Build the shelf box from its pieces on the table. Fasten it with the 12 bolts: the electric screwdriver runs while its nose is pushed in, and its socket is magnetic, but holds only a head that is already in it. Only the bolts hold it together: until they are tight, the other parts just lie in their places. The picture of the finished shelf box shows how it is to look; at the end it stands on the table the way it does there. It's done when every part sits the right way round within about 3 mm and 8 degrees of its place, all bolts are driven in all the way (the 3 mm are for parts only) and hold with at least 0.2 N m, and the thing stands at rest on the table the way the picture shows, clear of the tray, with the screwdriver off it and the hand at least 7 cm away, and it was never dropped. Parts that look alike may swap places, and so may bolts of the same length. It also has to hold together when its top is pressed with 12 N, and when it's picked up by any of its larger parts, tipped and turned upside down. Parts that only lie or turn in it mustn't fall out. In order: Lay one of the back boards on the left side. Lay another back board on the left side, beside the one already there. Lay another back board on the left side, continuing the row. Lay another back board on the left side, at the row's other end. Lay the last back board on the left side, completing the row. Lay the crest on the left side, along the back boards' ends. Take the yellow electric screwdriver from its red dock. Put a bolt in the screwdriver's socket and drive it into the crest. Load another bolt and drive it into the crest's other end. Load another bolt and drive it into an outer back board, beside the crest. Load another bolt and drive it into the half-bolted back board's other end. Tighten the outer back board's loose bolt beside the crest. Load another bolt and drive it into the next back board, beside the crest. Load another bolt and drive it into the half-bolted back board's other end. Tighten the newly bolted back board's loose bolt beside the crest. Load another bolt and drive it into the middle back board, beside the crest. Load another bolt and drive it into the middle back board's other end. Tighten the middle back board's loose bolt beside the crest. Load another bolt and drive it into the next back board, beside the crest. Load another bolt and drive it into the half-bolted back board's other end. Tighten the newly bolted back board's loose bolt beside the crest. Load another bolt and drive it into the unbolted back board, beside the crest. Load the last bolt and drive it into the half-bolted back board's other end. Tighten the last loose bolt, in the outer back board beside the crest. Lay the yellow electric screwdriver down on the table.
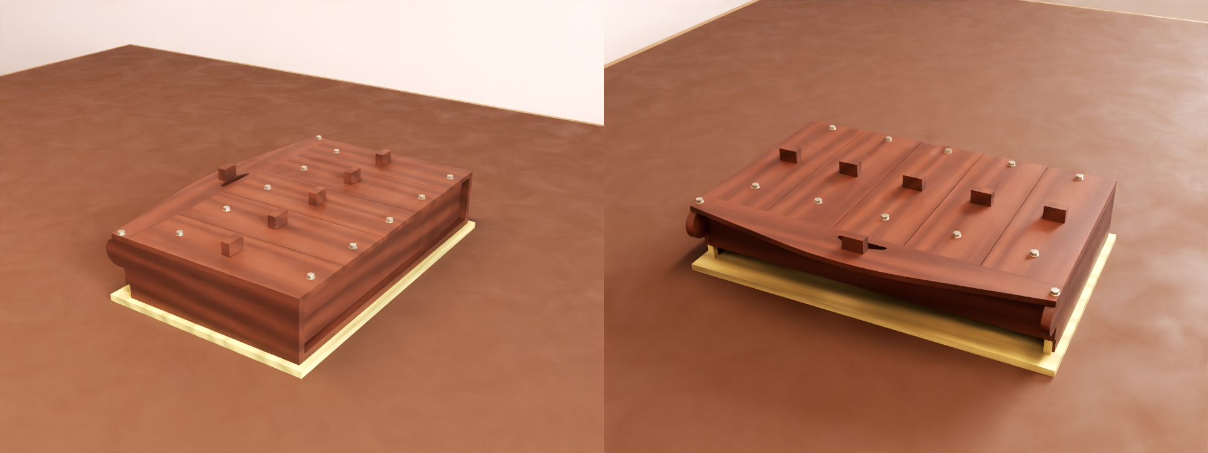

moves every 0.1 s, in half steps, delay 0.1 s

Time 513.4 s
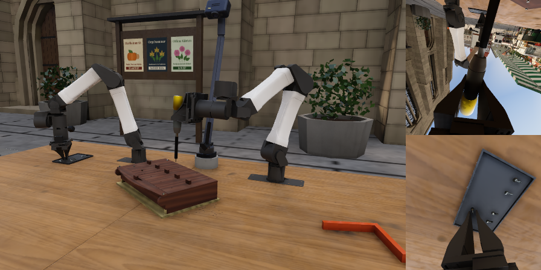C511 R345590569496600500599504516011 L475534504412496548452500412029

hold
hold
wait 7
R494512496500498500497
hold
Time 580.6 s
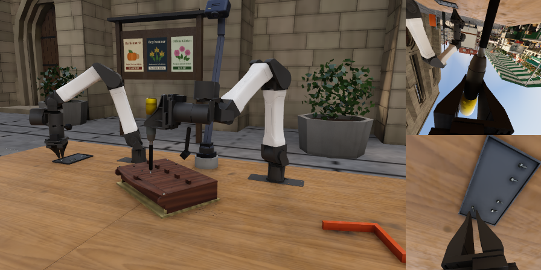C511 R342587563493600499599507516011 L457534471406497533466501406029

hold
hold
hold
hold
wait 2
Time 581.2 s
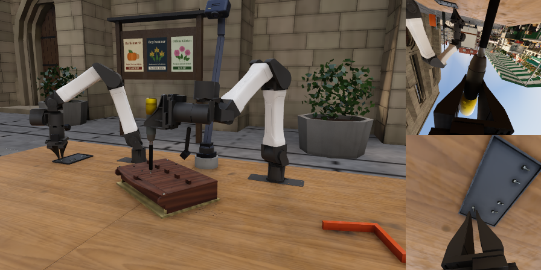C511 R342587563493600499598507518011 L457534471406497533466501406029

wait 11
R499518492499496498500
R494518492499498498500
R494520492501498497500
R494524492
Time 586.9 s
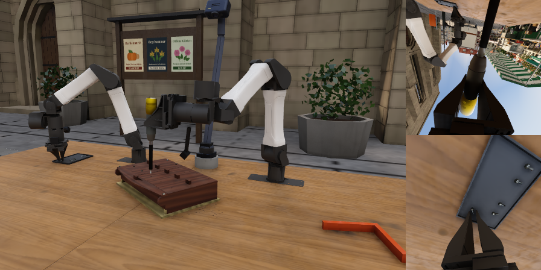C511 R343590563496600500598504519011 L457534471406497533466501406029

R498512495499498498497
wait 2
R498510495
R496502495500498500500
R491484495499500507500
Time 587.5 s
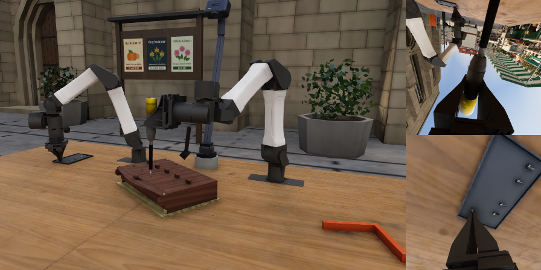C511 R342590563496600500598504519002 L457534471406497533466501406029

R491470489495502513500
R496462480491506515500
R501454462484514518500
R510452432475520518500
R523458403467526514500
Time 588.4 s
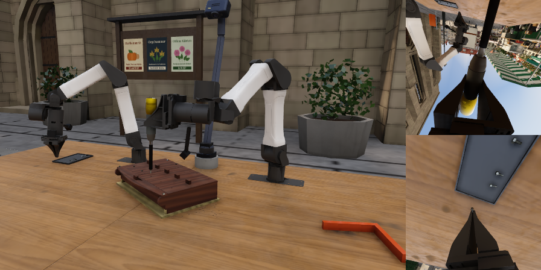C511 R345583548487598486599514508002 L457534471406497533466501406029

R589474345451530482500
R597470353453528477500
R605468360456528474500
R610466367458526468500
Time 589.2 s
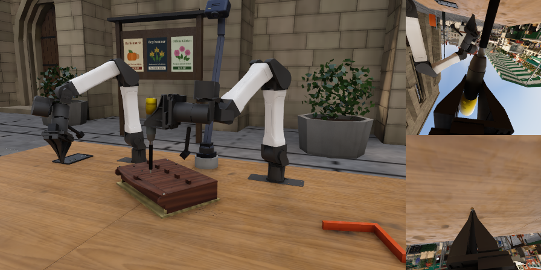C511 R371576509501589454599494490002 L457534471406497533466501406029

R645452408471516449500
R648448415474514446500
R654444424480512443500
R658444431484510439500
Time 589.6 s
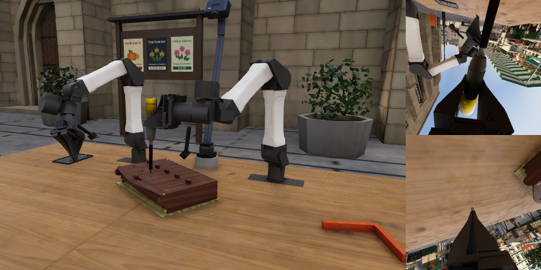C511 R390571497515581444596473487002 L457534471406497533466501406029

R660442427491506434500
R658446422500502430500
R653456422511500430500
R647466418520496430500
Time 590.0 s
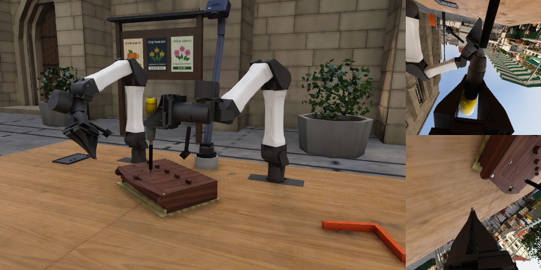C511 R412565487535573441586449489002 L457534471406497533466501406029

R643476418529494431500
R642482427533492435500
R635488439534492444500
R618490450530492454500
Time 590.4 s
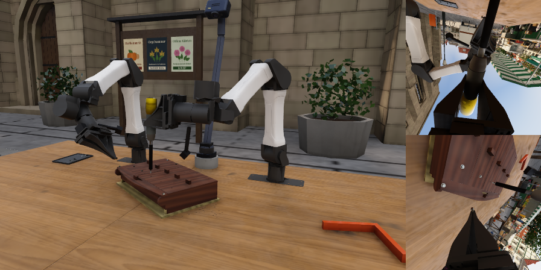C511 R432563477557565451569429485002 L457534471406497533466501406029

R589490463522492466500
R560492472514496477500
R532492479507498486500
hold
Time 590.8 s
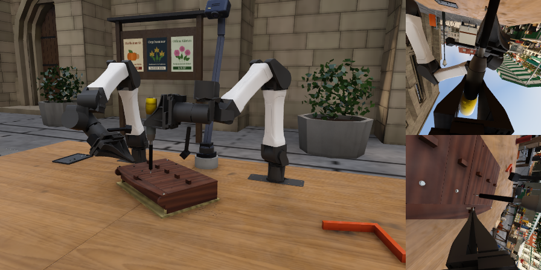C511 R447564473570561463557421478002 L457534471406497533466501406029

R509492485499500494500
hold
hold
hold
hold
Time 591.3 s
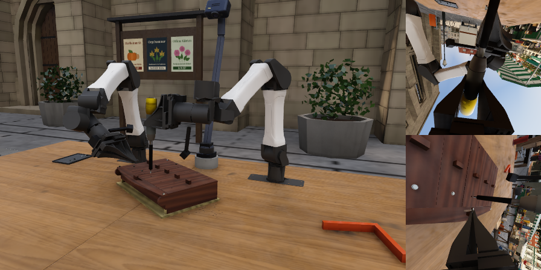C511 R448564473571560464555420476002 L457534471406497533466501406029

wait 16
R504494489 L498458495489498514500
R500494496497500499500 L494474487491498510500
R497494499498500501500 L492484482494496507500
L491490480
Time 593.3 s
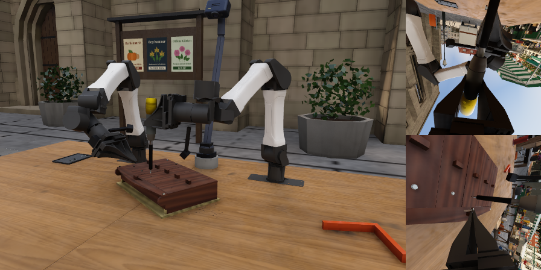C511 R448564472571560464555420476002 L457534471406497533467501406029

L491492480496496506500
L491492480
L494486481494496507500
L495480483
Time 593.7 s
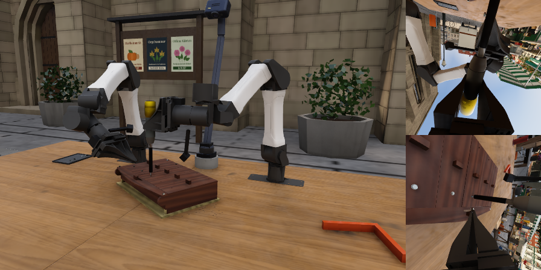C511 R448564472571560464555420476002 L456537471406498533467503406029

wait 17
L496480486493498510500
hold
L498480486
hold
L499480483
hold
hold
L497480484491498508500
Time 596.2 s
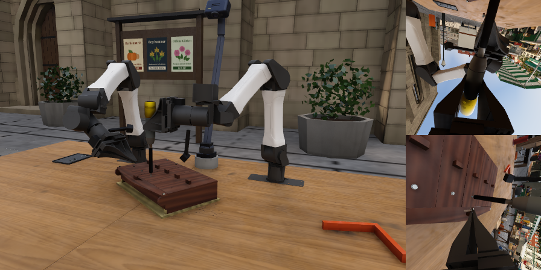C511 R448564472571560464555420476002 L457537470406498533467503406029

hold
L496478491
L492478497493500510500
L489478500
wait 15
L491478495
L493482494
L492484492494500507500
L490486493
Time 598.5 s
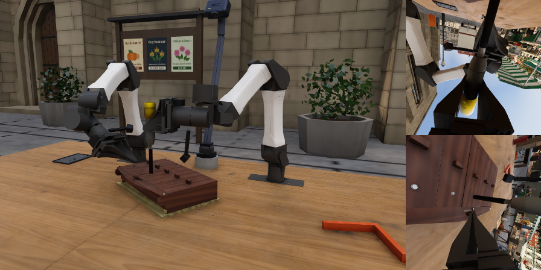C511 R448564472571560464555420476002 L456538470406498533467504406029

L490488493494500507500
L491492495496500506500
L494500496499500503500
L495512498501500497500
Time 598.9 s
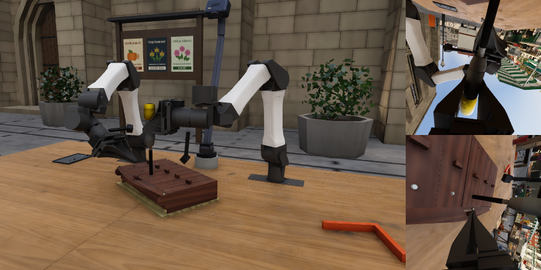C511 R448564472571560464555420476002 L456539470406499533467504406029

L492516501503500497500
L490516507
L487514510
hold
L487514510
L488514507
hold
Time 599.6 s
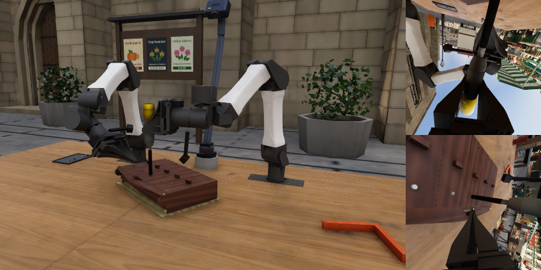C511 R448564472571560464555420476002 L455539471406499533467505406029

hold
hold
hold
hold
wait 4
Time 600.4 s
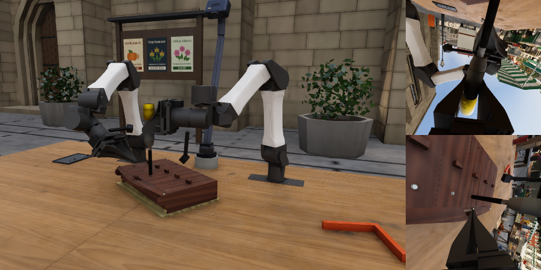C511 R448564472571560464555420476002 L455539471405499533467505406029

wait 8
L491514504
L496516500503500497500
L502532495507498490500
L509570500516498478500
L516608506526498465500
L521636513535500454500
L524652520538500448500
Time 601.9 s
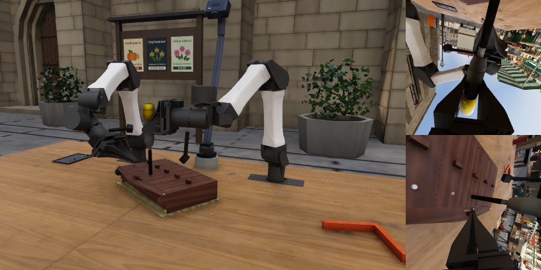C511 R448564472571560464555420477002 L456539470405500532468505405029

L525650522540500447500
L525648522
L527646521539500450500
hold
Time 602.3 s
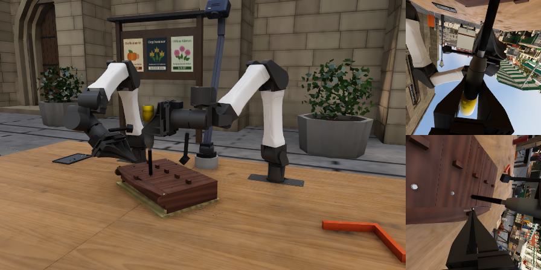C511 R448564472571560464555420477002 L455541471405501532468506406029

hold
hold
L527644521
hold
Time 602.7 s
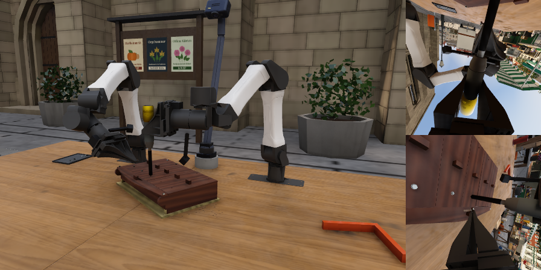C511 R448564472571560464555420477002 L455541470405501532468506406029

L527644521
L523628518535500456500
L511580510521500473500
L501530502509500490500
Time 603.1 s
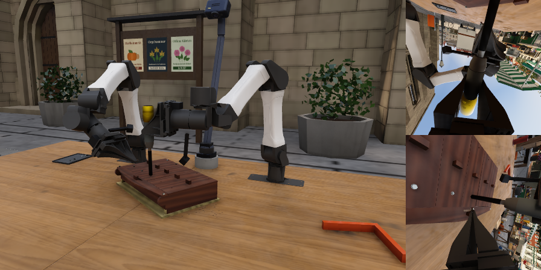C511 R448564472571560464555420477002 L455541470405501532468506406029

L497486497496500506500
L494456496489500516500
L494454496488500516500
hold
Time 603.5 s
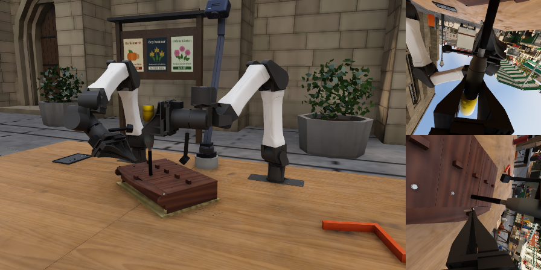C511 R448564472571560464555420477002 L455540470405499532468506406029

hold
L492462497
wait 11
L492452497485500515500
L496424500482500523500
L497400503476500530500
L499382503471500534500
L500370504468500540500
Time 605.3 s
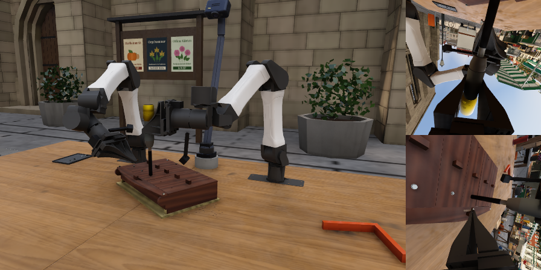C511 R448564472571560464555420477002 L455539470405499533467505406029

L500360504466500543500
L500352504464500547500
L501346506462500547500
L503344507
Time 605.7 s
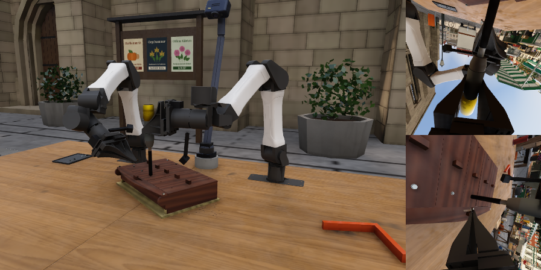C511 R448564472571560464555420477002 L455539470405498532467505406029

L507348512463500545500
L511362515467502539500
L515392520475504528500
L515418520483504521500
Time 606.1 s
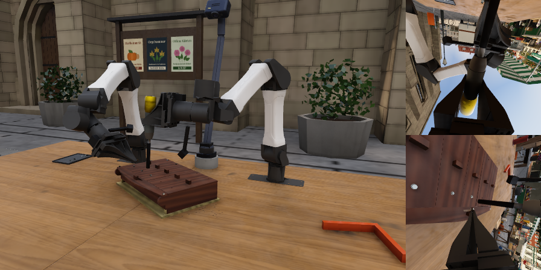C511 R448564472571560464555420477002 L456531471406493533467497406029

L512432517
hold
hold
hold
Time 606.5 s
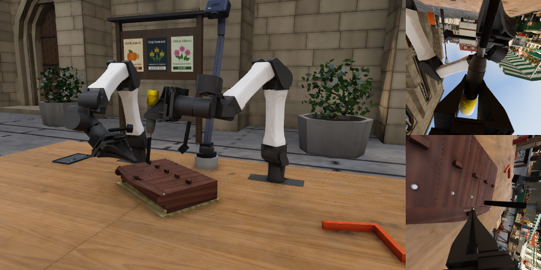C511 R448564472571560464555420477002 L457528472406492534467494406029

hold
L507442512487502515500
hold
hold
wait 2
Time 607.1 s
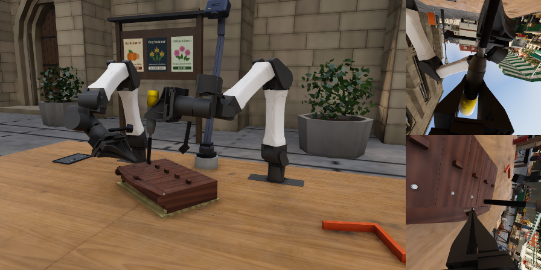C511 R448564472571560464555420477002 L457528472406493534467495406029

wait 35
R497494499503504497500
R496486500509514490500
R487480499522528481500
R474478500539548470500
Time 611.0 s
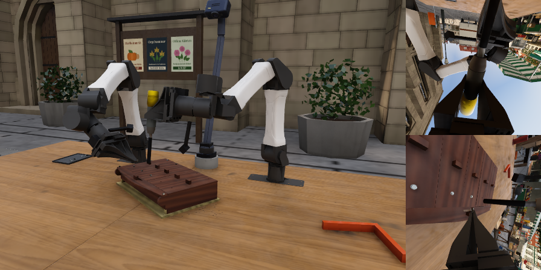C511 R448563472571560463554420475002 L457528472406493534467496406029

R457480501554566459500 L497436503487500519500
R443480503565580450500 L477428488493492525500
R434480503570588445500 L454416474500482530500
R428478501572592440500 L425402463510474542500
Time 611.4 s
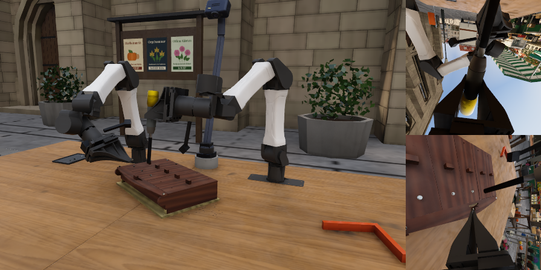C511 R441564473569559459532424443002 L457528472406493533467496406029

R424480501573592437500 L396394456519470548500
R421484500570592435500 L379392459529468555500
R419488500569592433500 L378394466535472559500
R419492505565590430500 L387398477535476561500
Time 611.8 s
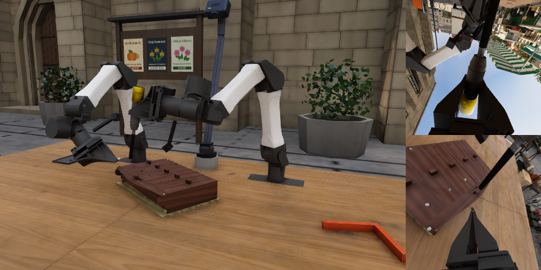C511 R429564474564558450484446417002 L444525467404481522477504403029

R418494508562588431500 L403406488535480559500
R423496510551578438500 L423422494530486553500
R435496511540566447500 L443436499522490545500
R452494510526548460500 L460448498513492536500
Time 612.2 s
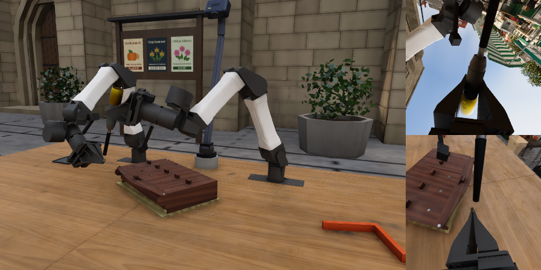C511 R418566476559557443441482421002 L428525466406467510483519403029

R468492507515532474500 L475454498507494530500
L488450497500496526500
R492486501 L495444498
hold
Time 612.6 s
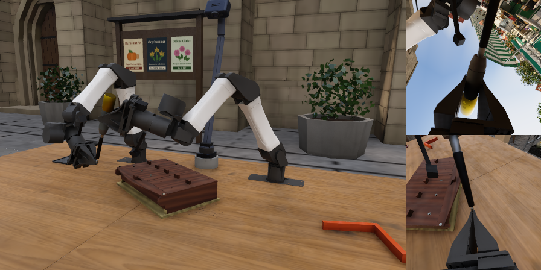C511 R413567478557556440428498431002 L423529466407465506484526405029

hold
R501486502495502498500
hold
hold
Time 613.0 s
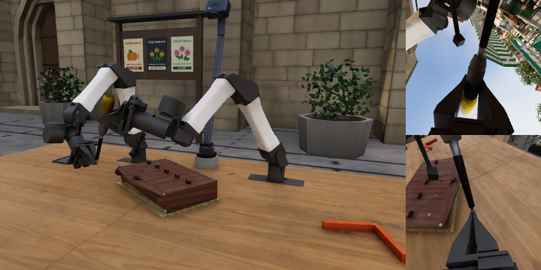C511 R413567478557556440427499431002 L423529466407464506484526405029

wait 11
R502484499494500496500 L507428501
R505484498493498494500 L513424501491496524500
R507480497492498492500 L517422499
R507480497492498492500
R507476497490498493500 L513432501491498519500
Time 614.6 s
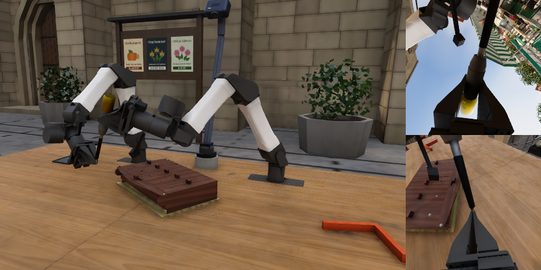C511 R413567478557555439428499431002 L423529466407464506484526405029

R507474495488496492500 L511444504492500517500
R507470495488496492500 L507458506494500511500
R506466493486496493500 L504470509497502508500
R500464491482498495500 L501474508496502506500
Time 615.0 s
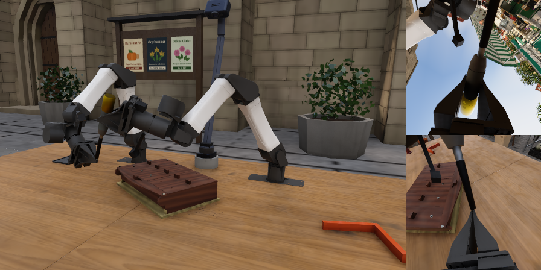C511 R414566477559553439428500430002 L423529466407464506484526405029

R492460486479500498500 L503476507
R489460485
R489460485478500499500
R489460485
R491462484478500499500
R490466487
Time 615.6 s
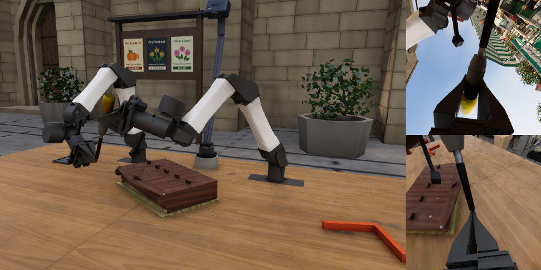C511 R413565477558552438428498431002 L423529466407464506484526405029

hold
hold
hold
L503476507
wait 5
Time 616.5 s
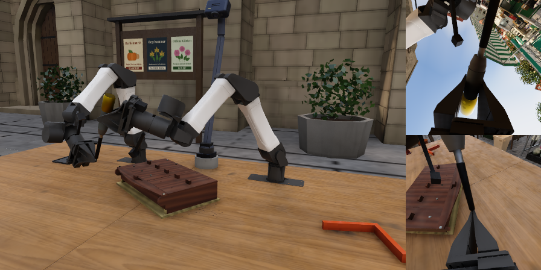C511 R413565477558552437428497431002 L423529466407464506484525405029

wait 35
R493468490485500500510
hold
hold
hold
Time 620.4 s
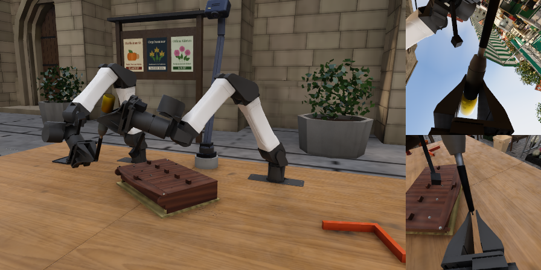C511 R413564476558551437428496431012 L423529466407465506484526405029

R492476492489500500500 L511450506494502511500
R493480494492502501500 L523412503492500521500
R495490498496500500500 L531394502490500522500
R496504502498500501500 L538394503490502517500
R494518507500498504500 L551390506484502514500
R486534513502498510500 L568386511479502511500
R471544519504500520500 L592388521470504507500
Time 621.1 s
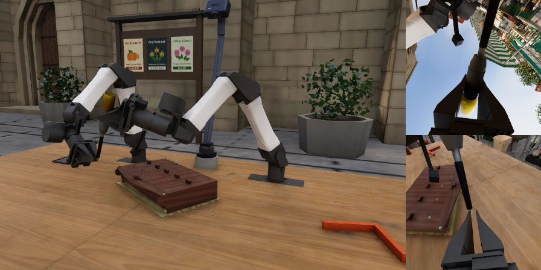C511 R413565477558551436428495430012 L425527465406466506485525405029

R448550525508502529500 L614394535464506503500
R424550536510504542500 L630404548461508500500
R405546546510504552500 L641420558460508498500
R387538556509504561500 L644438565462510497500
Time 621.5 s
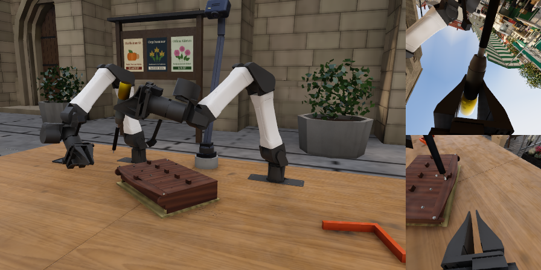C511 R406569479551557436428488432012 L438519468405471511483517403029

R379532564512502567500 L646460569463510496500
R380530575515500568500 L642484569464512494500
R383530586520498565500 L637502569466512493500
R387528596524496564500 L633518568468512492500
